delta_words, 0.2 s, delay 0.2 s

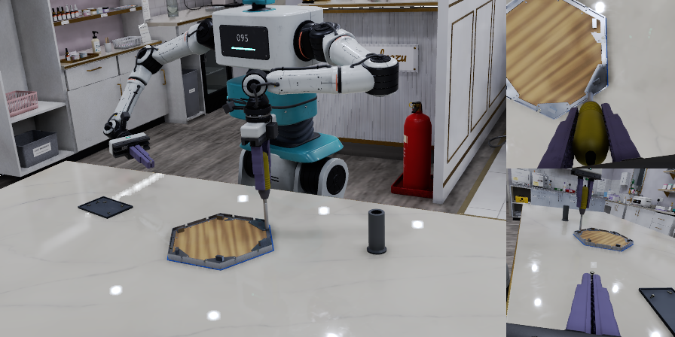R -380 640 1911, 57 23 -79, -81 0 -58, 2. L -15 579 1515, 1 100 -1, 37 1 93, 34. Base. Camera 721, -2 34 94, 100 7 0

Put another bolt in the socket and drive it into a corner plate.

R right 0 close 2 L left 1 away 1 tipaway 1 close 10
